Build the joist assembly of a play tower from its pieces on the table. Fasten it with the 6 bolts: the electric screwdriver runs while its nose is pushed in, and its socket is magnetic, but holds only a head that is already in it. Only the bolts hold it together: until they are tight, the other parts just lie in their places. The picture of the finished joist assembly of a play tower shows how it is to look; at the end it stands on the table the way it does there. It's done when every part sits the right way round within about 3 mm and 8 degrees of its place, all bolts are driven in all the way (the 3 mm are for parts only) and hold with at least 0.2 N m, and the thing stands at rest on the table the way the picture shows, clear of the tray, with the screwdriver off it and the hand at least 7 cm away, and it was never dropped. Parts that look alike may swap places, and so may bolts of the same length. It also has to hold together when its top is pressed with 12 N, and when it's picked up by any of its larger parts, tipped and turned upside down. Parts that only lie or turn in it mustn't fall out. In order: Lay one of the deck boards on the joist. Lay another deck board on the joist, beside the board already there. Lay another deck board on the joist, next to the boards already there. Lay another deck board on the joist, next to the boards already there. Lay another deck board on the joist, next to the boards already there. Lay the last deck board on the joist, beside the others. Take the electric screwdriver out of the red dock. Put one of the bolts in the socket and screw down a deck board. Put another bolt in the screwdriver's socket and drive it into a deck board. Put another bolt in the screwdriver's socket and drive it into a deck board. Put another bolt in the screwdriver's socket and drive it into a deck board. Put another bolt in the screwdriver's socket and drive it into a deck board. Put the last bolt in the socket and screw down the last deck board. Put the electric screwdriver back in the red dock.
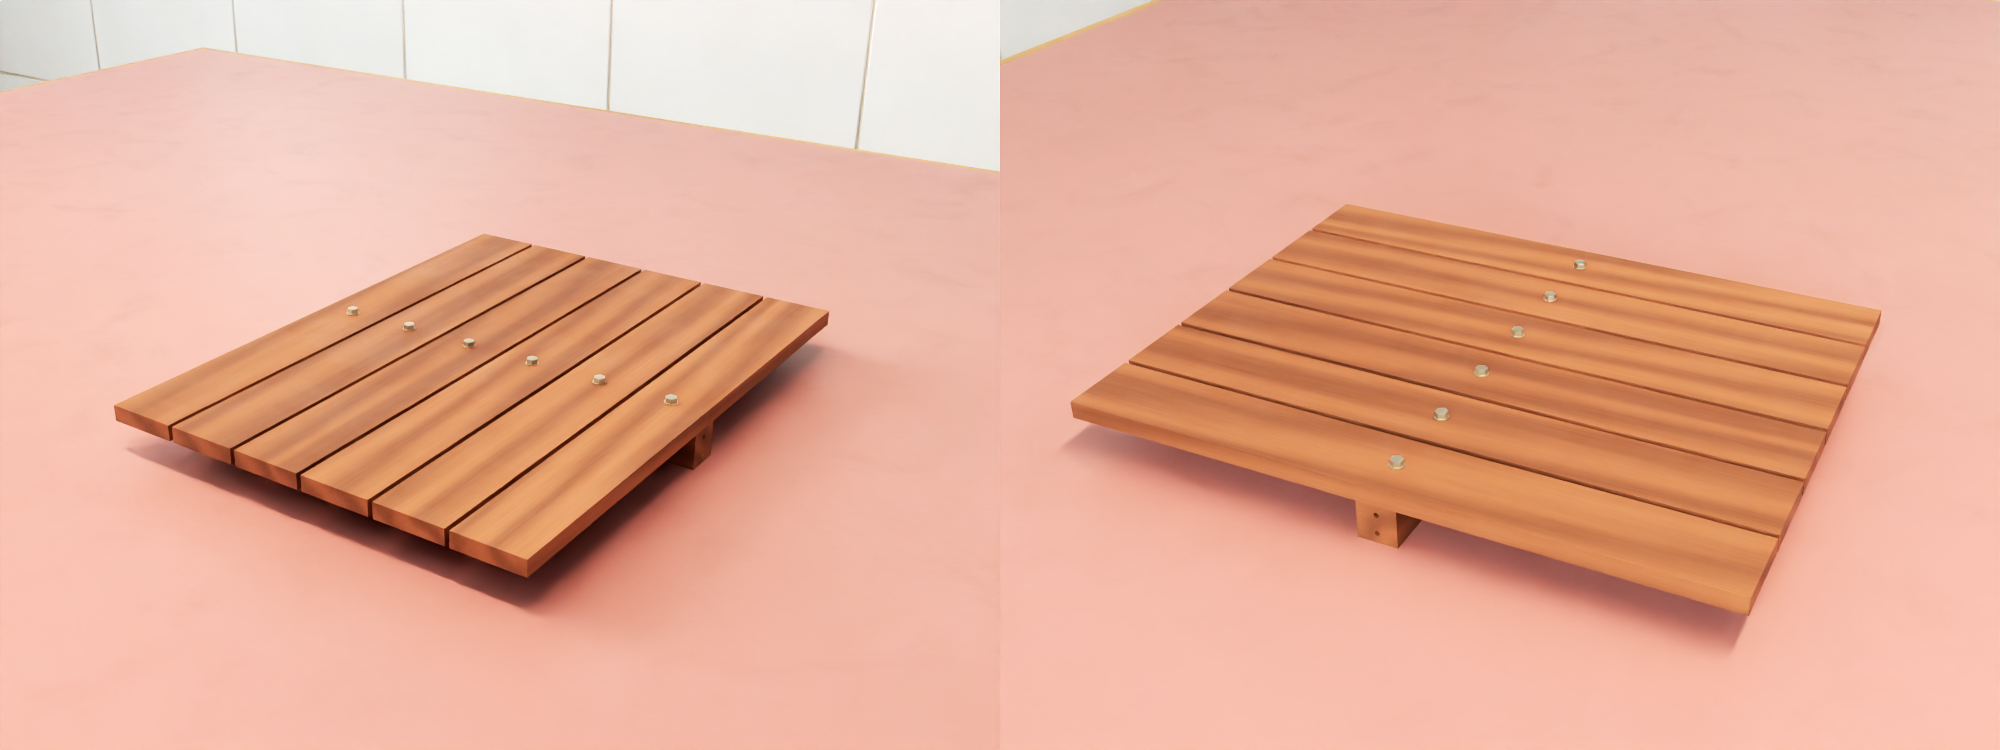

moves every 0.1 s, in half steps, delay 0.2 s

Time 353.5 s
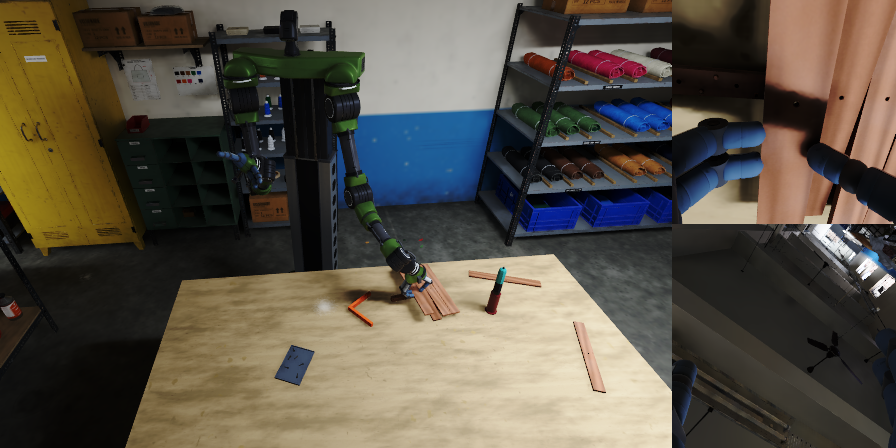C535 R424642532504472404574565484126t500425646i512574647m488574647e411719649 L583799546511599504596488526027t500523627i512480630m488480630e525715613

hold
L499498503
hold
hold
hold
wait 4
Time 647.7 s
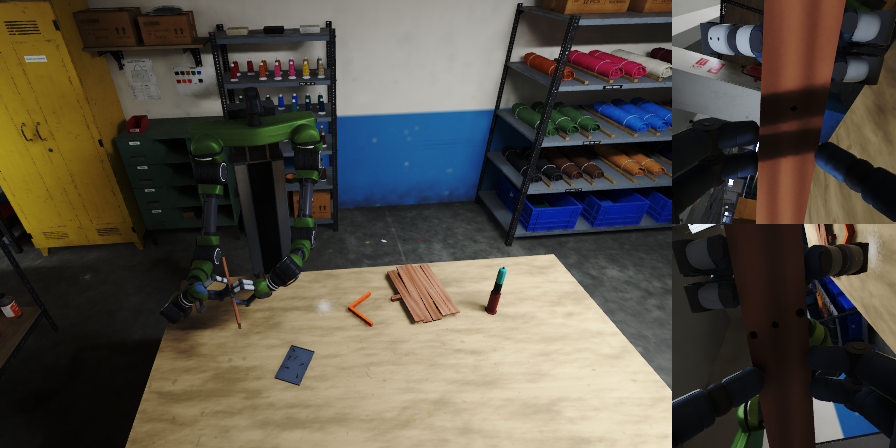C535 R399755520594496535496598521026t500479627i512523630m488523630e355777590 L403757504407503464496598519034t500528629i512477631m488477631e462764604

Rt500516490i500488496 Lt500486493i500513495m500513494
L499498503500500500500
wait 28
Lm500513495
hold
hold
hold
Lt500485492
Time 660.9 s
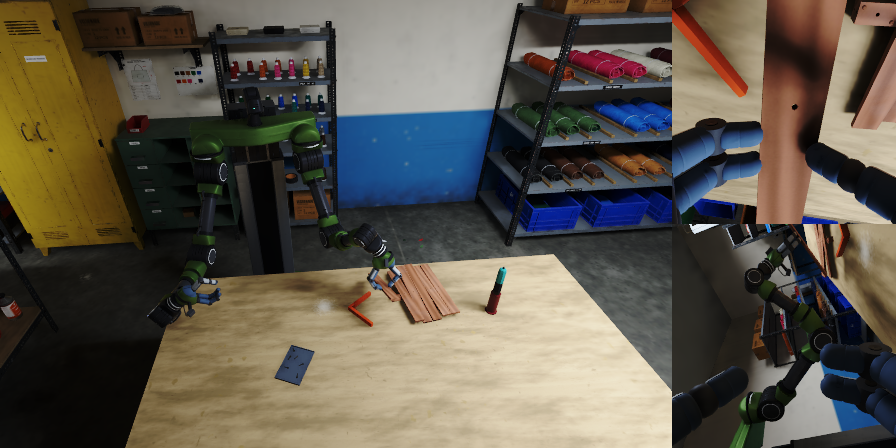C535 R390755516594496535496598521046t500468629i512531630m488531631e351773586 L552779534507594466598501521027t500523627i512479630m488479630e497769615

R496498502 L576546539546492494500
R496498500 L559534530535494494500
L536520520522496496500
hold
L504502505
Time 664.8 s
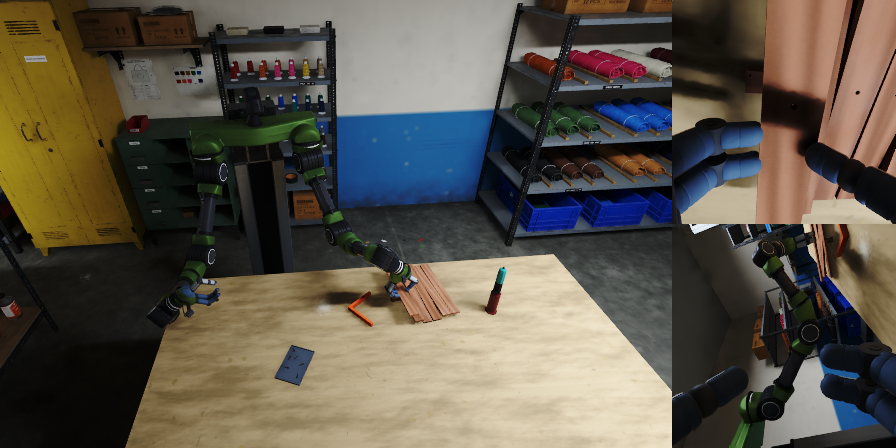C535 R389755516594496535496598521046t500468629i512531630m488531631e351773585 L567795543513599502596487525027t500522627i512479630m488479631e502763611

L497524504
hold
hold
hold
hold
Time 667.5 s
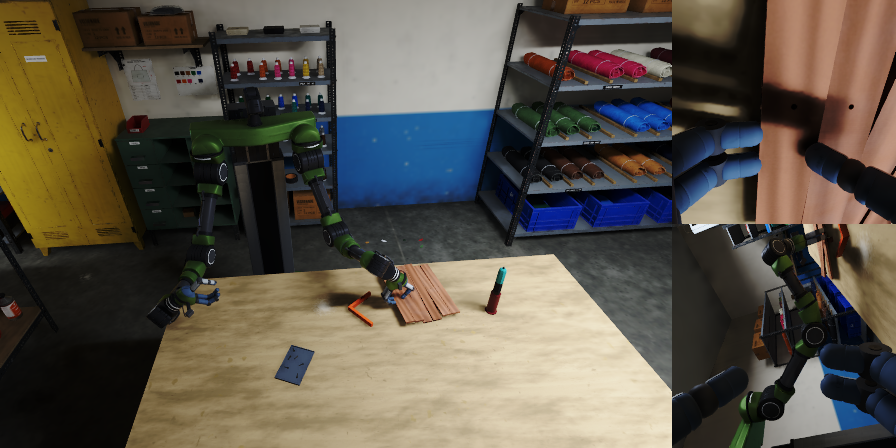C535 R389755516594496535496598521046t500468629i512531630m488531631e351773585 L564803542513599501596488525027t500522627i512479630m488478631e500766613

L498504501
hold
L499500503
hold
hold
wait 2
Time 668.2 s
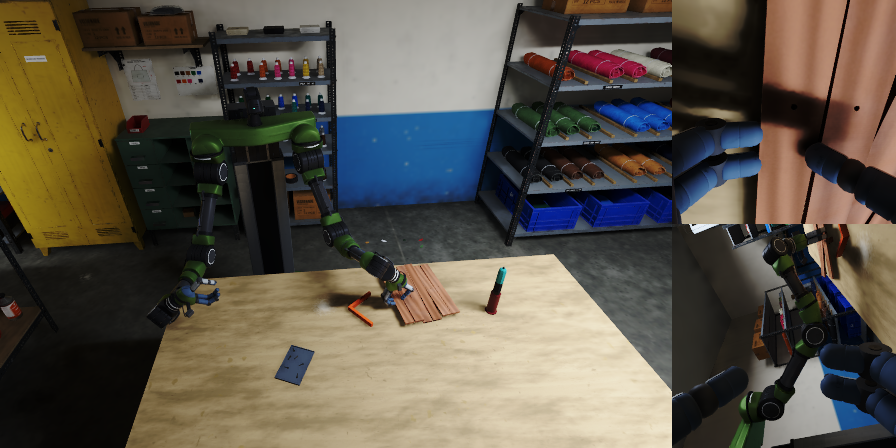C535 R389755516594496535496598521046t500468629i512531630m488531631e351773585 L564804542513599501596487525027t500522627i512479630m488478631e499766613

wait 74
Lt500484490
hold
hold
hold
hold
hold
hold
hold
hold
hold
Lt500489494i500508497m500508498
L496498502t500497499i500502500m500502500
Lt500501500i500499500m500499500
L496498502t500503500i500497500m500497500
L498496501
L499490503
L499482503
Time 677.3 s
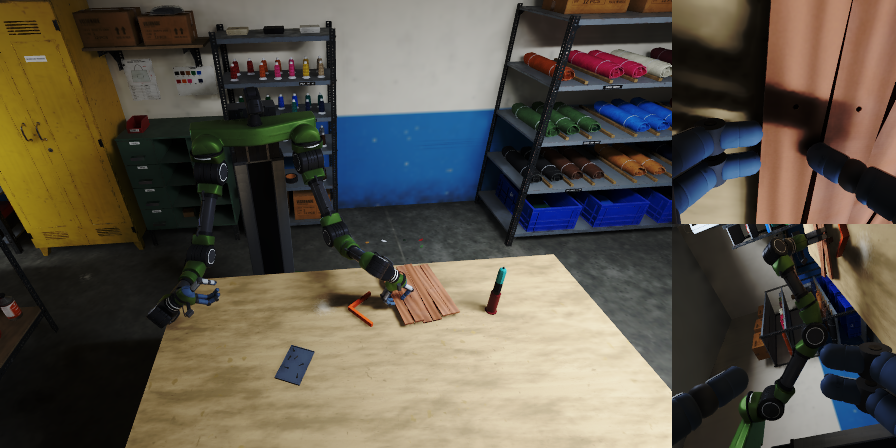C535 R389755516594496535496598521046t500468629i512531630m488531631e351773585 L564804542513599501596487525029t500524627i512478631m488477631e499766613

L499470503t500500501i500499500m500499500
L499458503i500499500
L500440500t500501501m500499499
L500432500t500501501
L501436502t500501501
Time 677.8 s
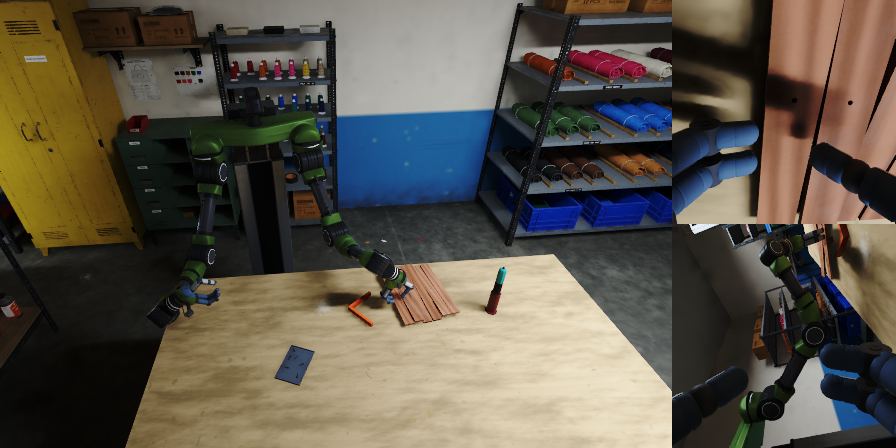C535 R389755516594496535496598521046t500468629i512531630m488531631e351773585 L563800542513599501596488525033t500525628i512475631m488475631e499765612

L499450503
hold
hold
L499496503
hold
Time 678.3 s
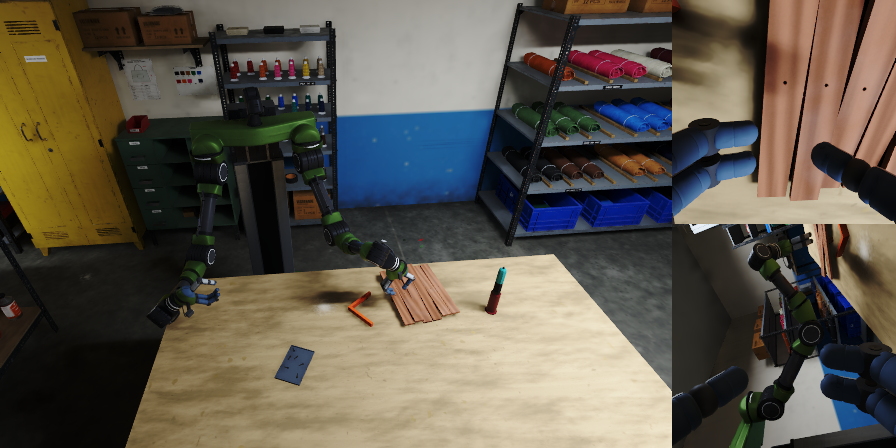C535 R389755516594496535496598521046t500468629i512531630m488531631e351773585 L563788542513599501596488525035t500527629i512475631m488475630e501763610

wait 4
Lt500504504i500496504m500496504
Lt500518514i500483513m500483513
Lt500535517i500465517m500465517
Lt500540512i500462512m500463512
Li500469504m500469504
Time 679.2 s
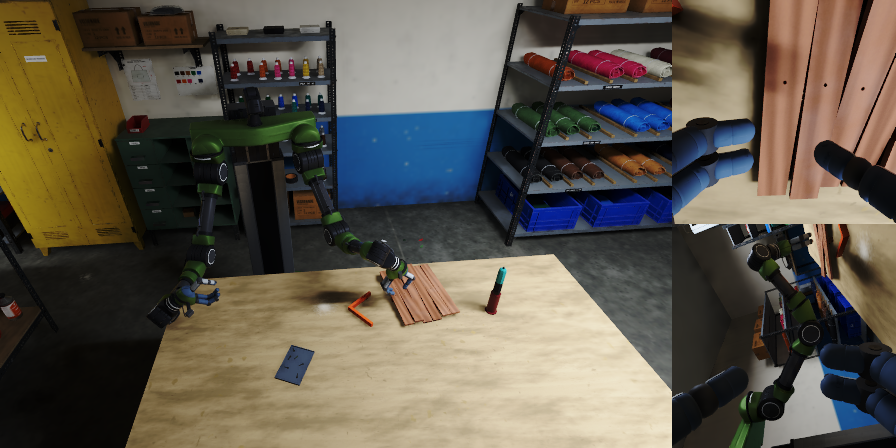C535 R389755516594496535496598521046t500468629i512531630m488531631e351773585 L563788542513599501596488525045t500532634i512470636m488469636e501763610

Lt500513500
Lt500507499i500492499m500492499
Lt500504499
hold
hold
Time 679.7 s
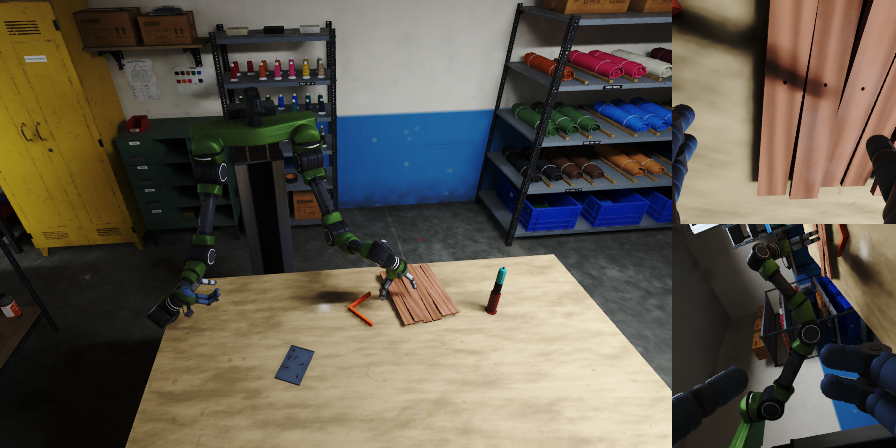C535 R389755516594496535496598521046t500468629i512531630m488531631e351773585 L563788542513599501596488525126t500572646i512427647m488427647e501763610

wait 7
Lt500499500i500502500m500502500
L504488505500504500500t500498501
L512472507499508503500t500490503i500508502m500507502
L521448512497516508500t500482505i500513504m500513504
L530426517497524512500t500474505i500519505m500519505
L538412519497530512500i500516503m500516503
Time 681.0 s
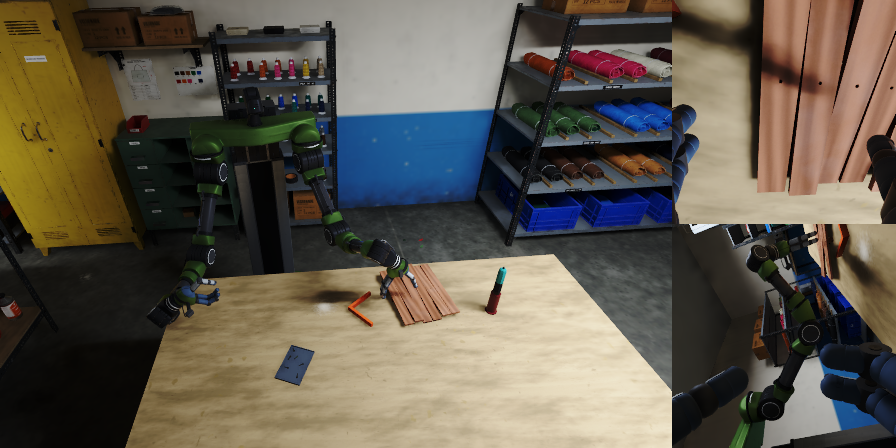C535 R389755516594496535496598521046t500468629i512531630m488531631e351773585 L564786542512599501597488522122t500569647i512430648m488430648e501762610

L543408520499532512500t500483500i500514501m500514501
L542408518498536510500t500493499i500507500m500507500
L541408520500538509500t500491498i500508499m500508499
L542406522501542506500t500496497i500505498m500505498
L543400524502544504500t500492497i500508498m500508498
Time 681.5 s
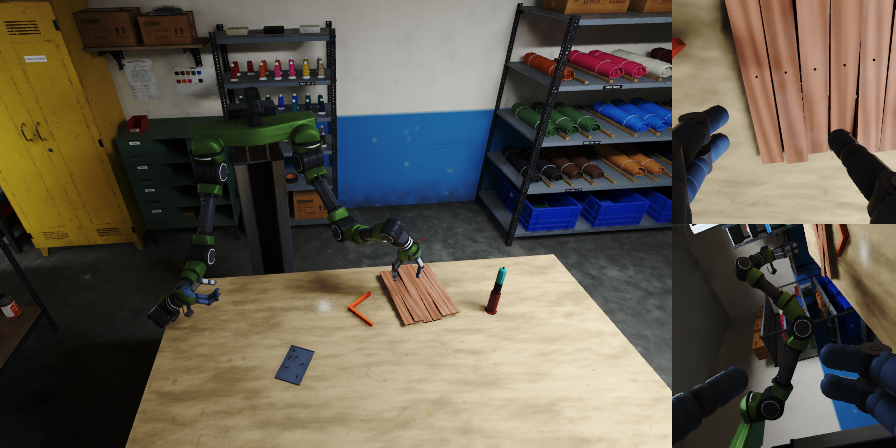C535 R389755516594496535496598521046t500468629i512531630m488531631e351773585 L573768546503600498600497499075t500543651i512451651m488451651e510756609

L543398521503546501500t500491496i500513496m500513496
L543398520503546501500t500476490i500525493m500524493
L535414517503540501500t500472489i500528492m500528492
L525434515502530499500t500503500i500502499m500502499
L513462509502518499500i500492502m500492502
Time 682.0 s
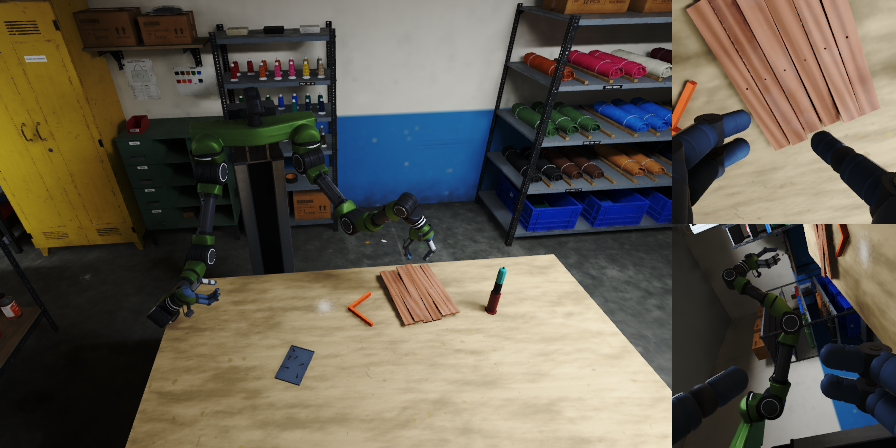C535 R389755516594496535496598521046t500468629i512531630m488531631e351773585 L582747550499600499594500467033t500523643i512473646m488472646e520745608

hold
Lt500508502
L499496503
hold
hold
hold
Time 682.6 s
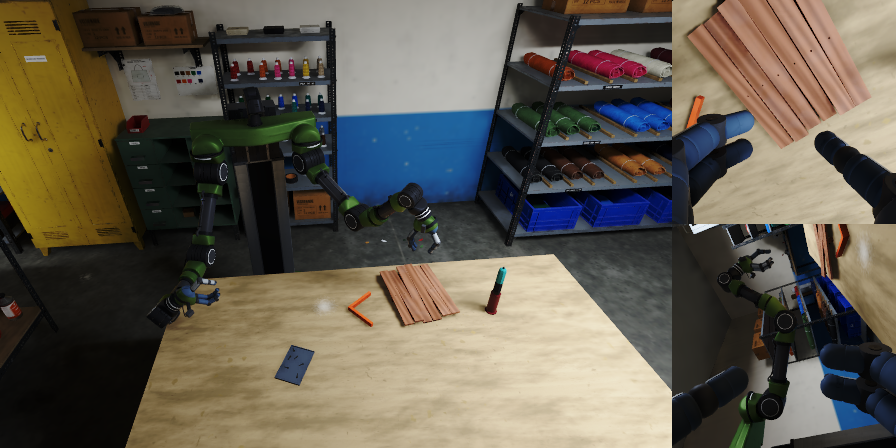C535 R389755516594496535496598521046t500468629i512531630m488531631e351773585 L585740551500600501590501457045t500532645i512470646m488469646e525740608

hold
B500502500
B501510498
B503523494
R506498504500500500500 B505537491
R511496504 B507549488
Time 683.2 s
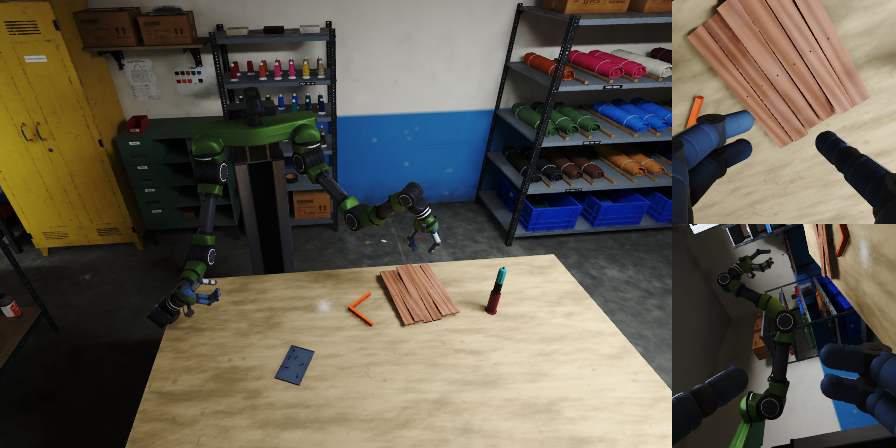C535 R390755516594496535496598521046t500468629i512531630m488531631e352773586 L585739551500600501590500457046t500532646i512470646m488469646e526740608

B508557487
B508561486
B508560486
B508556486
B507547488
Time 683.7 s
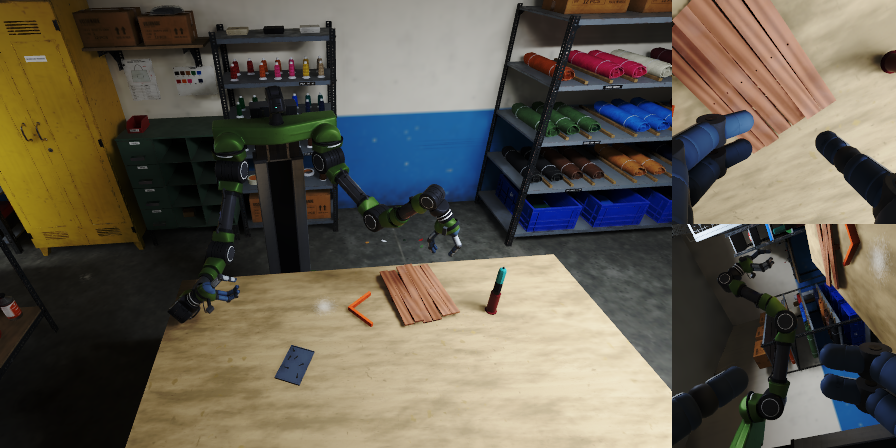C535 R410755520595496531497598521046t500468629i512531630m488531631e374773591 L606740546500600501588501453046t500532646i512470646m488469646e549740606

B505536491
B503522495
B501510498
B500510498
B501522494
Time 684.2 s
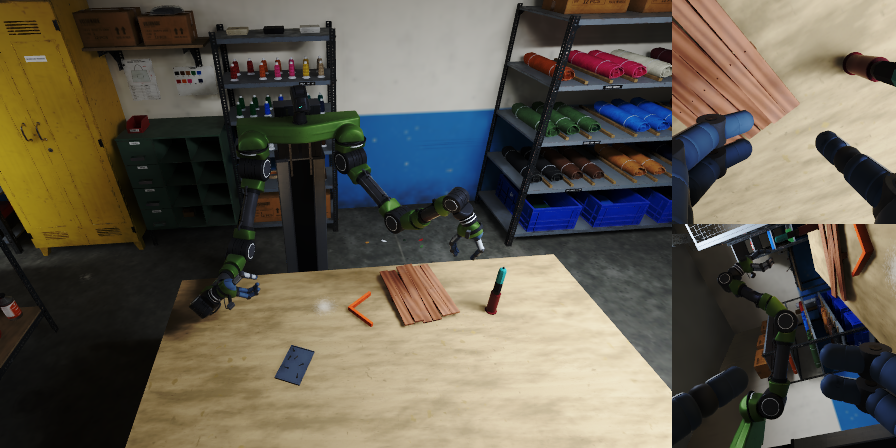C535 R427755522596496527498598521046t500468629i512531630m488531631e393773595 L624741541499600500586501449046t500532646i512470646m488469646e568740603

B502538490
L517510503 B503550488
B503558487
B503562485
B503561485
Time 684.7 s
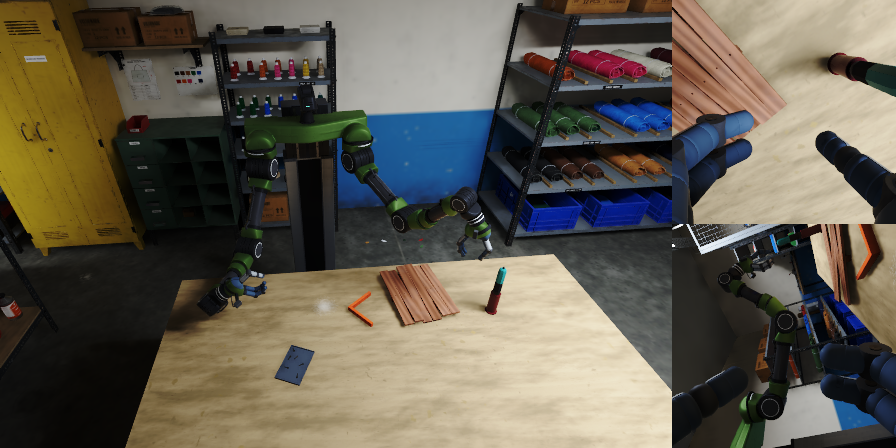C535 R435755525597496525499598522046t500468629i512531630m488531631e405773598 L633740539500600501585500447046t500532646i512470646m488469646e581740602

B503555486
B503546488
B502535491
B501521495
hold
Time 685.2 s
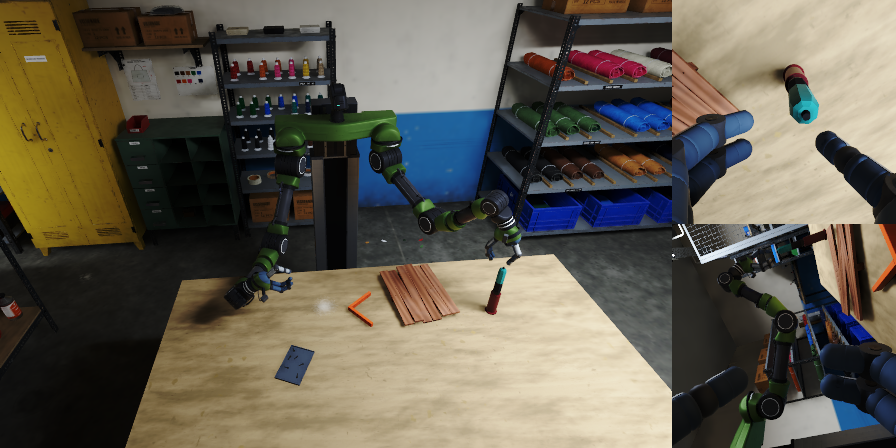C535 R460755530598496519499598522046t500468629i512531630m488531631e434773605 L658741533499600501582501443046t500532646i512470646m488469646e609740599

hold
hold
hold
hold
hold
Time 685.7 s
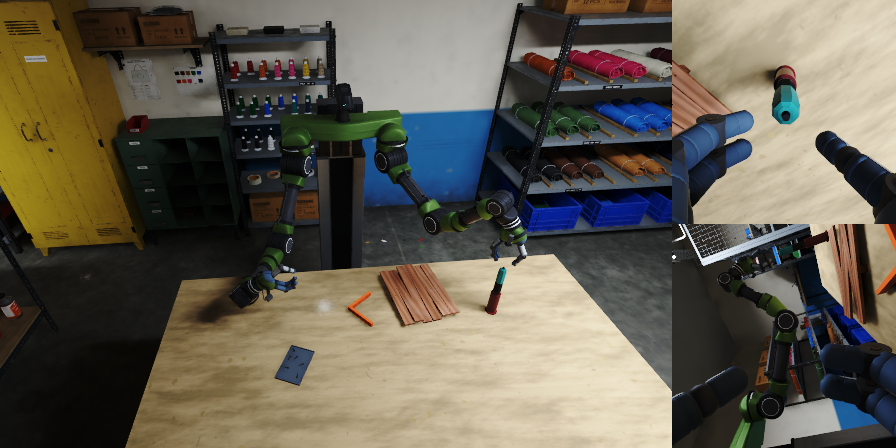C535 R461755530598496519500598522046t500468629i512531630m488531631e435773605 L659740532500600500582500442046t500532646i512470646m488469646e610740598

hold
hold
hold
hold
hold
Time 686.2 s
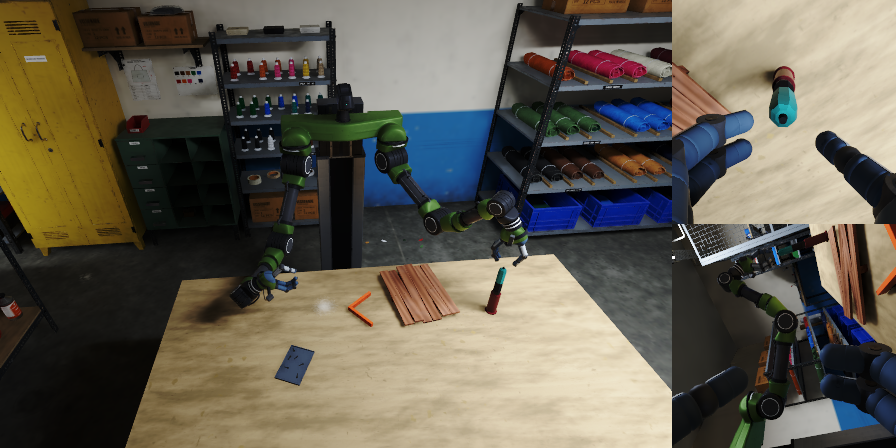C535 R462755530598496519500598522046t500468629i512531630m488531631e435773605 L660740532500600501582501442046t500532646i512470646m488469646e611740599

hold
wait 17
L499506503500498500500
L501520502500492500500
L503542501500490500500
L501562502500490500500
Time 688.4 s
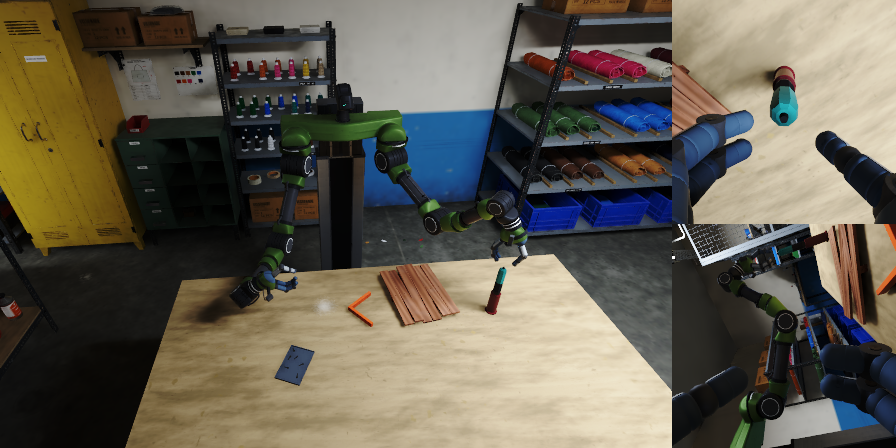C535 R462755530598496519500598522046t500468629i512531630m488531631e435773605 L660740532500600501582500442046t500532646i512470646m488469646e611740599

L502578504500494500500
L500586504
L500588504
L499586503
L499576503
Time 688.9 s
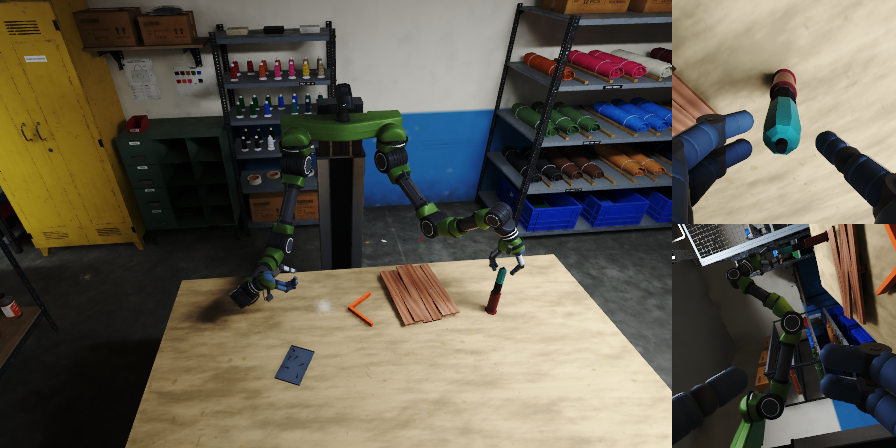C535 R462755530598496519500598522046t500468629i512531630m488531631e435773605 L661754532500600501585501447046t500532646i512470646m488469646e608747602

L499560503
L499540503
hold
hold
hold
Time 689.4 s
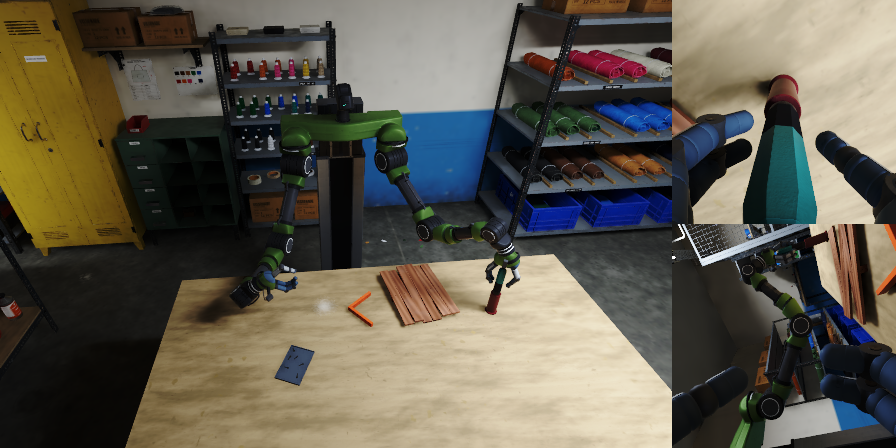C535 R462755530598496519500598522046t500468629i512531630m488531631e435773605 L661770532500600501585501447046t500532646i512470646m488469646e605755606

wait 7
L498500501
L498504501
L498506501
L499506503
L499506503
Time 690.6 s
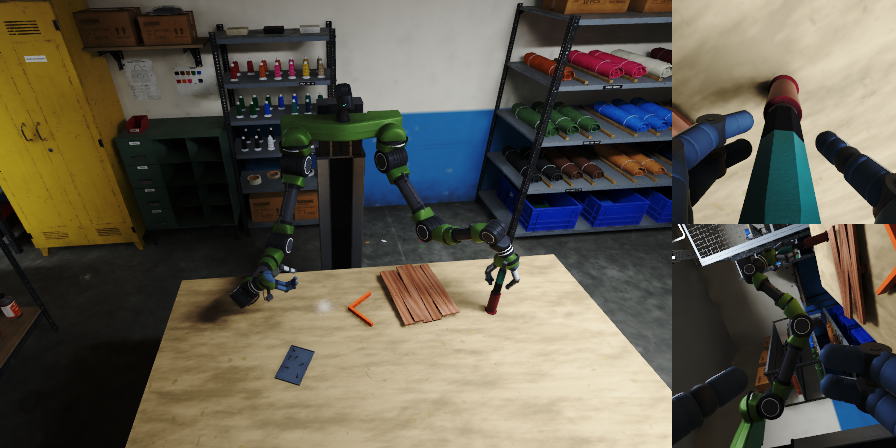C535 R462755530598496519500598522046t500468629i512531630m488531631e435773605 L661771532500600501585501447046t500532646i512470646m488469646e605756606

L499506503
L498506501
L498508501
L498508501
L499508503
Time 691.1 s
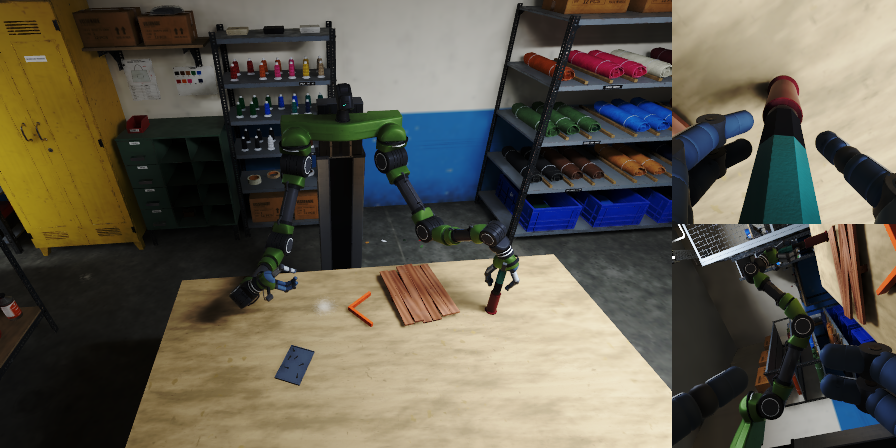C535 R462755530598496519500598522046t500468629i512531630m488531631e435773605 L661772532500600500585500447046t500532646i512470646m488469646e605756607

L499498503
hold
hold
hold
hold
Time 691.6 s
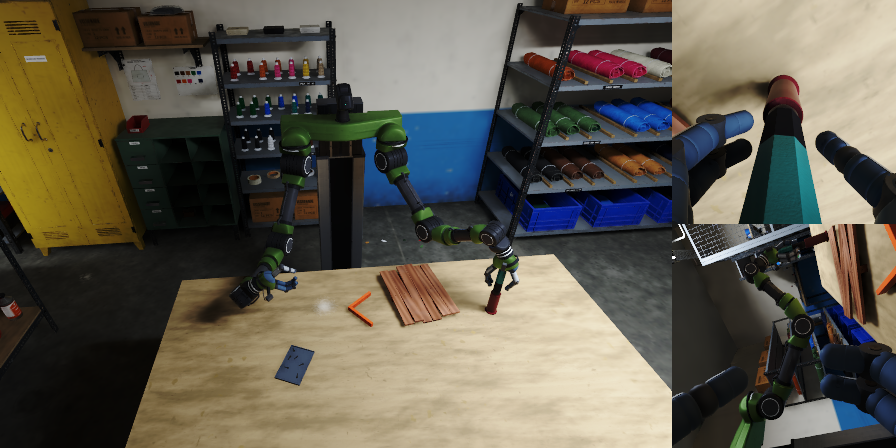C535 R462755530598496519500598522046t500468629i512531630m488531631e435773605 L660772532500600501585501447046t500532646i512470646m488469646e605756607

hold
Lt500495500i500504501m500504501
hold
Lt500495500i500505500m500505500
Lt500495500i500506500m500505500
Lt500495500i500506500m500506500
Lt500495500i500506500m500505500
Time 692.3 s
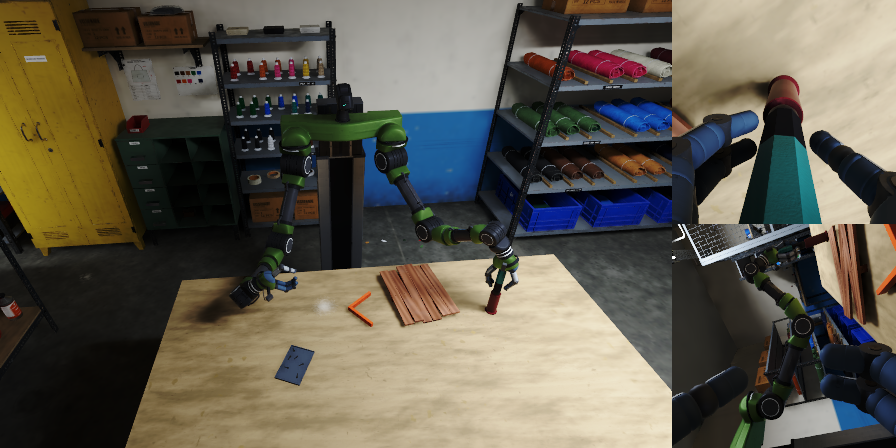C535 R462755530598496519500598522046t500468629i512531630m488531631e435773605 L660772532500600501585501447035t500527646i512475647m488474647e605756607

Lt500495500i500506500m500505500
Lt500495500i500506500m500506500
Lt500495500i500501500
Lt500500499m500506500
Lt500492497i500508497m500506498
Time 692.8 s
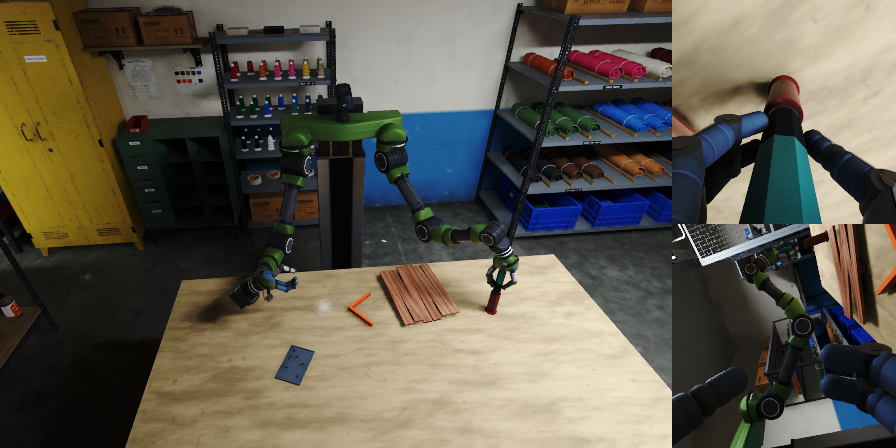C535 R462755530598496519500598522046t500468629i512531630m488531631e435773605 L660772532500600501585501447023t500521646i512480648m488481647e605756607

Lt500482492i500517494m500513495
Lt500473487i500523491m500520491
hold
hold
hold
hold
hold
hold
hold
hold
hold
hold
hold
Lt500475489
hold
hold
hold
hold
hold
hold
hold
hold
hold
hold
hold
hold
hold
Lm500519491
hold
hold
hold
hold
hold
hold
hold
Lt500476489
hold
hold
hold
hold
hold
hold
hold
hold
hold
hold
hold
hold
hold
hold
hold
hold
hold
hold
hold
hold
hold
hold
hold
hold
hold
hold
hold
hold
hold
hold
Li500522491m500520491
hold
hold
hold
hold
hold
hold
hold
hold
hold
hold
hold
hold
hold
hold
hold
hold
hold
Lt500476490
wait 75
Lt500477490
hold
R496502500500502504500t500501500i500499500m500499500 L499496503
R488508494501504511500t500503499i500498499m500497499 L498492501
R478516486504508522500t500507498i500495499m500495499 L498486501
R465528477506512537500t500512495i500491497m500491497 L499480503
R455534471509516547500t500511496i500491498m500491498 L499474503
